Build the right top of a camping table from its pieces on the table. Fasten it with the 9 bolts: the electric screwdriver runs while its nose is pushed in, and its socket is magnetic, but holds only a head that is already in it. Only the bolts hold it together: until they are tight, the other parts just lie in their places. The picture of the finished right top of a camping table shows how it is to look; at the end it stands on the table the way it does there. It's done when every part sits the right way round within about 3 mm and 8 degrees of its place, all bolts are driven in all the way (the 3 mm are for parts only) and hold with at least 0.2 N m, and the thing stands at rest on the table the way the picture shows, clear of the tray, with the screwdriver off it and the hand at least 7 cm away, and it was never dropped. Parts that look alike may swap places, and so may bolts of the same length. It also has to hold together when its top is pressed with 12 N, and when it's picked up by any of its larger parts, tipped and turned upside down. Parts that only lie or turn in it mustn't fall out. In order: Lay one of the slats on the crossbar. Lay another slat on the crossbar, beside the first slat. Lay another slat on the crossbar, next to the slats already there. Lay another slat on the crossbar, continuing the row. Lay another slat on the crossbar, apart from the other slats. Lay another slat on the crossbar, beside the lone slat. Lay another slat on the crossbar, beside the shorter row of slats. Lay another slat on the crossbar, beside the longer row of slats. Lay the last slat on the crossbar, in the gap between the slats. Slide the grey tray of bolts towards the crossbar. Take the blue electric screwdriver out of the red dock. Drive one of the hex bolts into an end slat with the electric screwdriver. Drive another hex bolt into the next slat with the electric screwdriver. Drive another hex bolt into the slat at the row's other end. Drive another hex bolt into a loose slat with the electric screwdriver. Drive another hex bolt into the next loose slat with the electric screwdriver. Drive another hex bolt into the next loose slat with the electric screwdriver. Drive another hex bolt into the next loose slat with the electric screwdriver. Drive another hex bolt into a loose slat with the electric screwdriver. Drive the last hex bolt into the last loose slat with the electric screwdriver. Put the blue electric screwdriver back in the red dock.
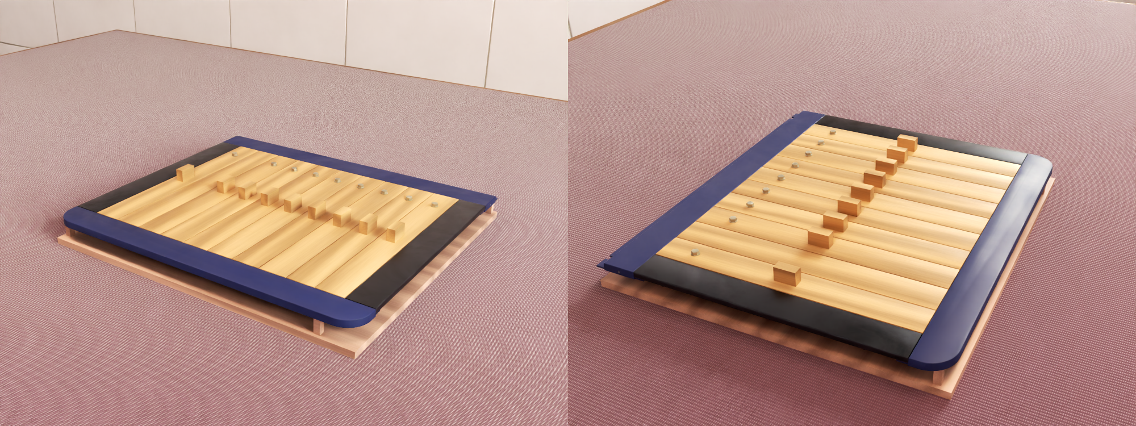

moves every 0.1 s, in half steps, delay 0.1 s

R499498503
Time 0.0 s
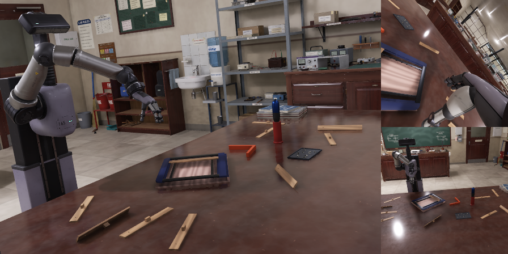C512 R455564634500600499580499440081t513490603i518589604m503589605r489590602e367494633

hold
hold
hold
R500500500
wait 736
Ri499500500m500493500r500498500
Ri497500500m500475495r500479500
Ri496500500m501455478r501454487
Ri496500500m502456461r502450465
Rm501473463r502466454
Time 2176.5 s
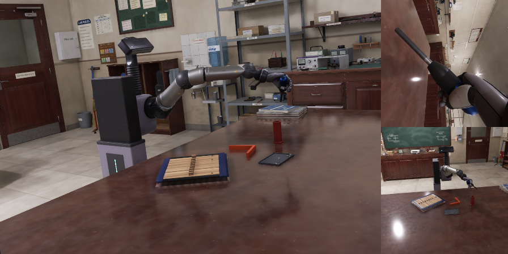C512 R604563706548576457587463532000t512545600i519542601m504531600r491539598e491540730

R485526626534460510500i497492496r500499499
R481526627534460510500i498490496
R475524628532458511500i499490495
R466520628529458511500i500488494m500500501
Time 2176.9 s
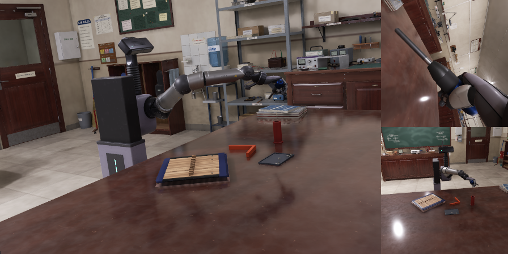C512 R602568726551584482581460543000t510545599i516542601m504531600r491538597e489545725

R459516628528458509500
R452512625527456510500t509519490r500499499
R447510621527456510500t508518490i499491495
R441508617525456511500i498491496
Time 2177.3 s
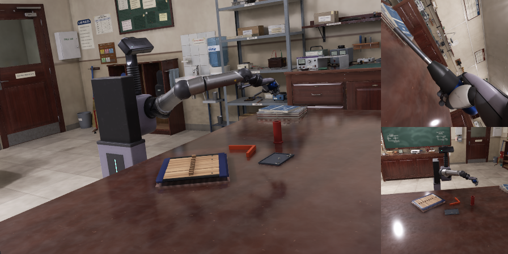C512 R595571746548587506571457555000t512545599i519542600m504532600r491538597e487550721

R436506613525456511500i498492496
R430508610525456511500
R428510607527454510500i500489494m500501501
R422510601527454510500i499490495
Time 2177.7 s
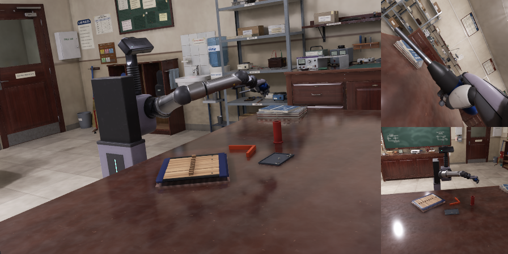C512 R585572764540587529559452565000t512545599i518542600m504531600r491538597e487556718

R419510596527454510500m500500501
R414508591527456510500t510519490i500489495
R410506589527456510500
R408504585527458510500i499490495r500499499
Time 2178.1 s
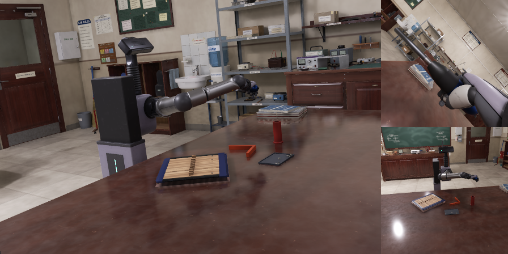C512 R573574779527583549544444570000t512545600i519542600m504532600r491538597e486564715

R404502581529458511500i497494497m500498499
R401502573532460511500i496496498m500497498
R402500566532460511500t505518490m500496498
R404500562532462511500i497491496
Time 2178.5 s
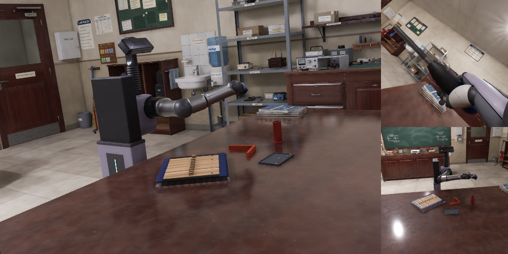C512 R557574791510574566531434569000t513546599i519543601m504533601r491538596e485571714

R405498560532464511500i498490495
R419496552529468511500t507518490i498489495m500497499e497530499
R435496540524474509500
R459496526i496492497m500497498
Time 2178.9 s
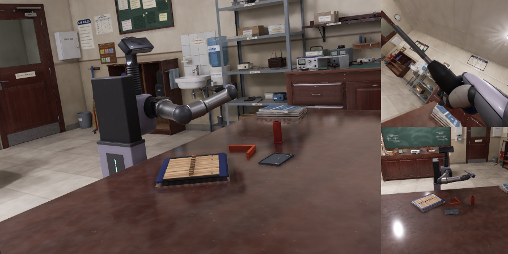C512 R543574800492562578523424562000t514546599i521542600m504533602r491538596e484578713

Ri496494497m500496497
Ri496492496
Ri498489494m500498499
Rt508518490i498489495m500498500
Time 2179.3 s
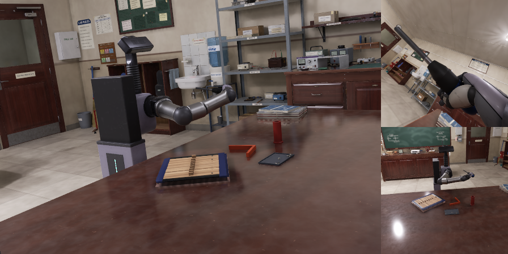C512 R539574803487558581521422559000t512546599i518543601m504532600r491538596e484580713

hold
R498498501498500501500i498491496
Rm500497498
Rm500496498
Rr500499499
